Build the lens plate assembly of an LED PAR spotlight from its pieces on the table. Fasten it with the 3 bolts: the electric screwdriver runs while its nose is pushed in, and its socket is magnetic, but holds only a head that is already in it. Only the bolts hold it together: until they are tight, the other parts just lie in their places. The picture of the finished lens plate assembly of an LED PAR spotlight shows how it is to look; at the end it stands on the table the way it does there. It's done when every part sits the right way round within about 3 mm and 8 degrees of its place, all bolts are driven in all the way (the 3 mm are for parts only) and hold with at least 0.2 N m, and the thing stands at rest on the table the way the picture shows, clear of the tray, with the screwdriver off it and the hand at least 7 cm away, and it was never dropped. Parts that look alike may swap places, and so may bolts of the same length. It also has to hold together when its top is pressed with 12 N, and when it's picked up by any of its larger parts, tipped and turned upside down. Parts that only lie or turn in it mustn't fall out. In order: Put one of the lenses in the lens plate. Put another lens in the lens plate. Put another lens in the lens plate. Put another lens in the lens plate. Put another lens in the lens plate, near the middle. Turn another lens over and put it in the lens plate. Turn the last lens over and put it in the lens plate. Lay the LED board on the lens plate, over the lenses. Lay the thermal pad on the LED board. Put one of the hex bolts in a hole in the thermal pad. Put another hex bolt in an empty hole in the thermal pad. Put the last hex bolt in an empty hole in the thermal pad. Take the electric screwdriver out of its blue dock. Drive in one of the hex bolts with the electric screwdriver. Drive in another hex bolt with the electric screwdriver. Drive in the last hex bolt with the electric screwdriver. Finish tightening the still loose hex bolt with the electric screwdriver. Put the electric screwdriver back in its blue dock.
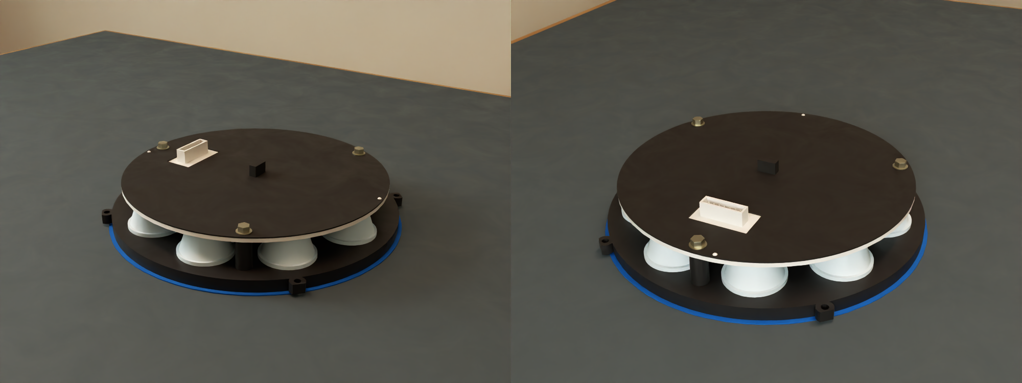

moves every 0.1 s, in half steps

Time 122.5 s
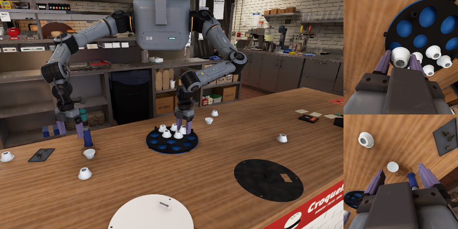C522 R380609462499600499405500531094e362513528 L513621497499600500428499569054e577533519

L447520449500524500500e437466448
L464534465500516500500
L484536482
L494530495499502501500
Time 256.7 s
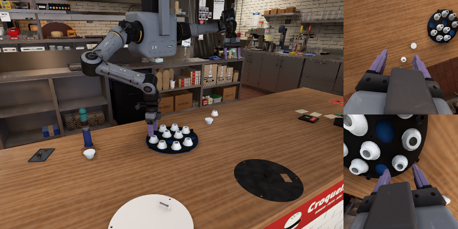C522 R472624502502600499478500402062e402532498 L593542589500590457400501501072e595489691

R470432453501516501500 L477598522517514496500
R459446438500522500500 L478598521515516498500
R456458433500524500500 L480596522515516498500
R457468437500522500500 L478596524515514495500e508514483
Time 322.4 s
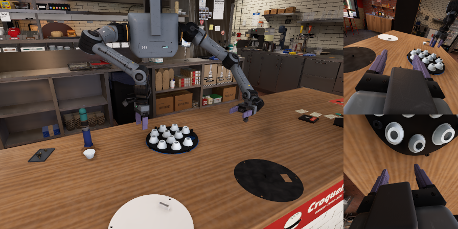C522 R453621510497600497554499416071e398509515 L586601512424500435435500576072e599545612

R415502442501518499500
R412504442501518499500
R408504441501518499500e436490517
R408502441500518497500 Le497500494
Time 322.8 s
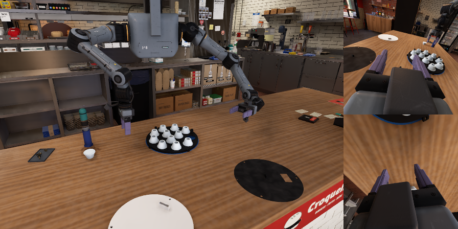C522 R436621498498600499543500410071e382507518 L586601512424500435435500576072e599545613

R411498440500516497500
R412498439501516499500
R411500438501518499500
R412498439500518497500
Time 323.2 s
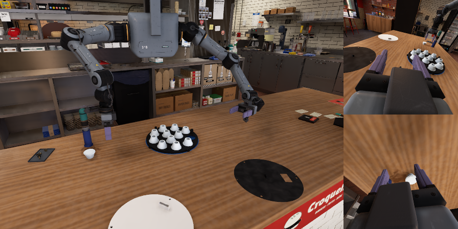C522 R414621483499600500529500404071e372506522 L586601512424500435435500576072e598545612

R414498440500518497500
R421502444501516499500e492500503
R430508449501516499500 Le500502500
R450514463501512499500
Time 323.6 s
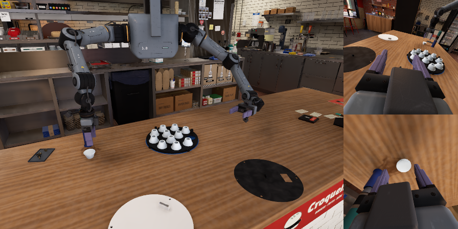C522 R397622471501600501517501401071e370507523 L586601512424500435435500576072e599546612

R471522479500506500500
R490522493
R497508500
hold
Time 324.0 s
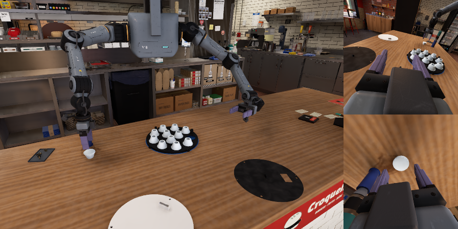C522 R395625470501600501516501401071e372509523 L586601512424500435435500576072e599545612

R499500499
hold
hold
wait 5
R500506500
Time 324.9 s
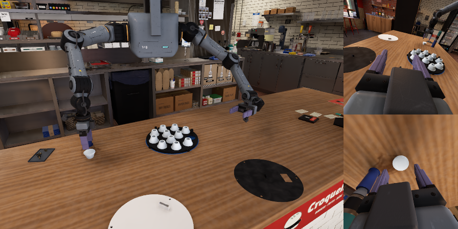C522 R395625469501600501516501401071e372509523 L586601512424500435435500576072e599545612

R500522500
R501538501
R501546501
R501542499499500499500
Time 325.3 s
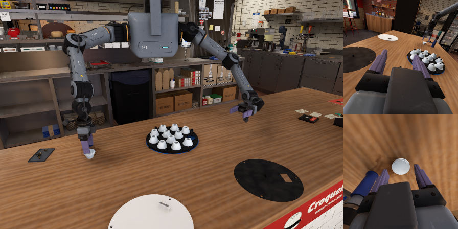C522 R395631470501600501516501401071e375514522 L586601512424500435435500576072e599545612

R500530500
R500518500
R500510500
R500508500
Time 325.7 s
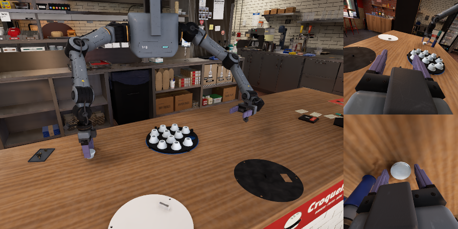C522 R395637469502600500516500401071e376518522 L586601512424500435435500576072e599545612

R500508500
R500506500
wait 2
R500500500500500500466
hold
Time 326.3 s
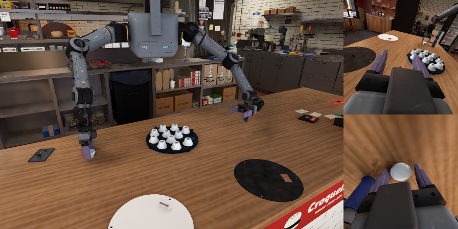C522 R395638469502600500516500401071e377518522 L586601512424500435435500576072e599545612

hold
hold
hold
hold
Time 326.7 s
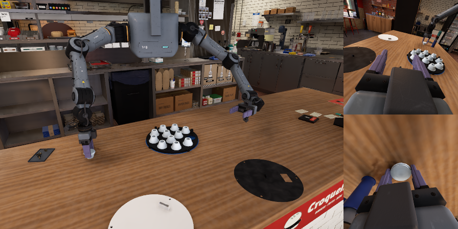C522 R395638469502600500516500401054e377518522 L586601512424500435435500576072e599545612

hold
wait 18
R500484500 L487498502497500497500
R501462501 L469492504493500493500
R509436502 L444484505487502491500
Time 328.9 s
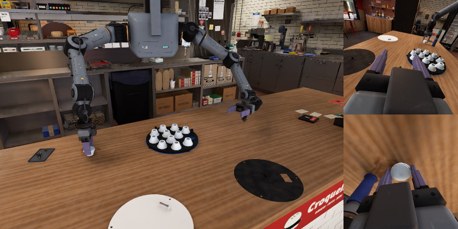C522 R395633470502600500516500401054e375516523 L581600512424500435435505576072e600544613

R520420508504500498500 L420476508482504487500
R539424514512502490500 L409472511479504484500
R553440522520506481500 L409472514479504484500
R567458531526506475500 L409472514479504484500
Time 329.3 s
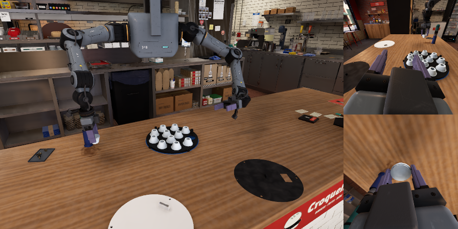C522 R404617473512599510514508401054e371507523 L562594515422499437439524575072e604538618

R575466536526506472500 L407474513478504483500
R581470539526506472500 L406474514478506483500
R581472539527506473500 L407474516479506484500
R584470536527506473500e521506492 L407474516479504484500
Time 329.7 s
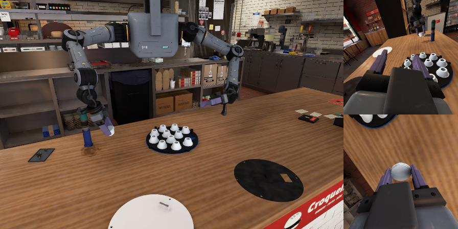C522 R422611482532591528513525404054e373508522 L541588518420499440445544571072e606534618

R585468534526506472500 L407470513478504483500e502490489
R582464534524506473500 L407470510478504483500
R579464535526506475500 L407470510479504484500
R581466536527506473500 L407474510479506484500
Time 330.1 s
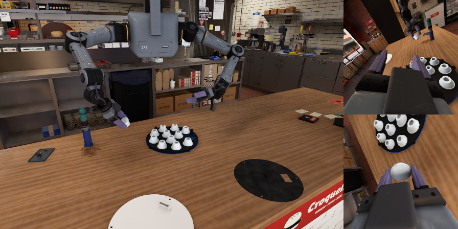C522 R440603489550576542515541410054e377510521 L520582520418500442454562564072e606533616

R582466534526506472500 L412476504479506484500
R582464534526506472500 L423482495484504488500
R582464534526506472500 L434488489e486518468
R579464535526506472500 L451494485499500499500
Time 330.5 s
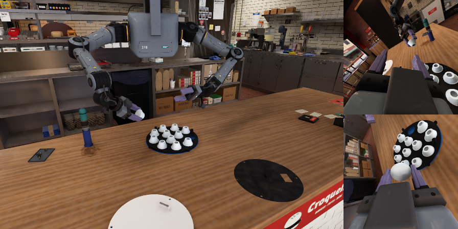C522 R458595497566554552521554418054e380517521 L504579518417500444460570559072e603537610

R577462535524506473500 L467496486
R578460533524508473500 L483498489
R577462532527508473500 L494500495
R577462532527506473500
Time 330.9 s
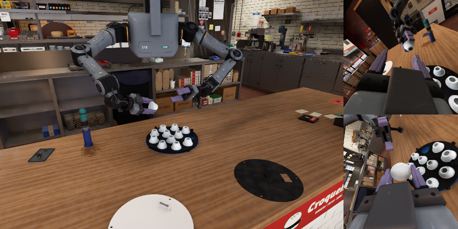C522 R475586504577529557528564429054e382526523 L501578516417500444460570559072e601539607

R578462530524506473500
R572464528523506475500
R563466525522506476500
R550474519518506481500
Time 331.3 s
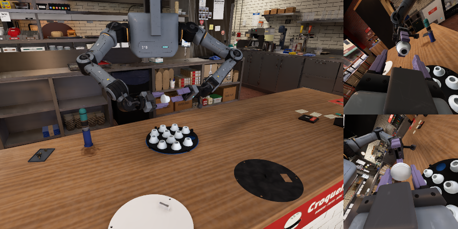C522 R490579510582505557538569439054e386537526 L501578516417500444460570559072e601539607

R535482513512504487500
R519490506507502493500
hold
hold
hold
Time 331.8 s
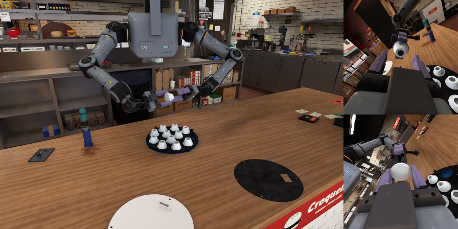C522 R493577511583499555540570441054e388541528 L501578516417500444460570559072e601539607

hold
hold
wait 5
L485500492
L469500483
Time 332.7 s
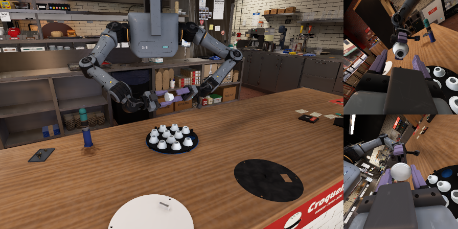C522 R493577511583499555540570441054e388541528 L500578516417500444460570559072e601540606

L464500478
R500500500 L468500479
L477500484
L487500491
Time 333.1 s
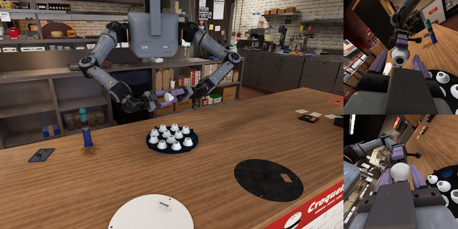C522 R493577511583499555540570441054e388541528 L493578511417500444460570559072e597543601

L493500493
L494500495
L496498496
hold
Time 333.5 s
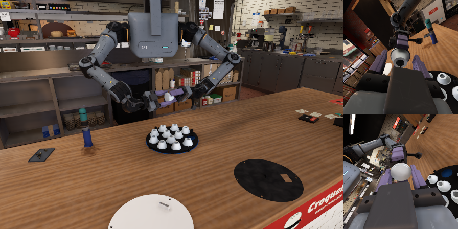C522 R493577511583499555540570441054e388541528 L491578510417500444460570559072e596544600

hold
L500500500500500500466
hold
hold
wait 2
